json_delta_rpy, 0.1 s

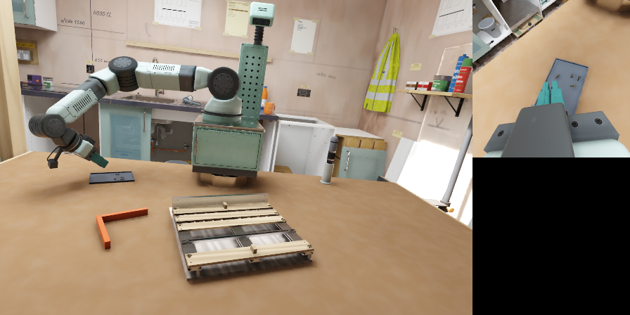R 92 -445 818, -60 45 -66, 60 80 0, 6. Camera 1062 -43 1160, -96 8 -27, 5 99 11

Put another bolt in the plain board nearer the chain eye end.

{"arm": {"position": {"x": 21.8, "y": 6.8, "z": 5.4}, "rotation": {"roll": -1.3, "pitch": -1.4, "yaw": -0.9}, "grip": 0.00}}
